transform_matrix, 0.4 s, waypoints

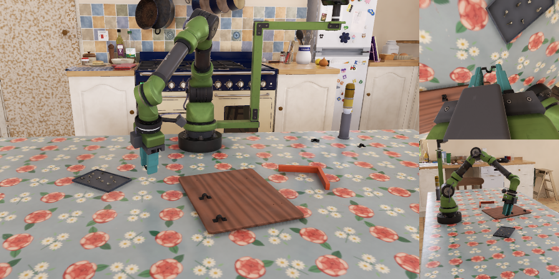R 363 -167 71, -28 -6 -96, -85 -46 27, 31. Camera 1259 -83 433, -95 9 -31, 9 100 1
matrix: 0.457 -0.845 -0.277 0.363 -0.886 -0.460 -0.058 -0.167 -0.079 0.272 -0.959 0.071; gripper: 0.031

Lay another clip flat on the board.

matrix: 0.841 -0.338 -0.422 0.368 -0.405 -0.911 -0.078 -0.098 -0.358 0.237 -0.903 0.073; gripper: 0.022
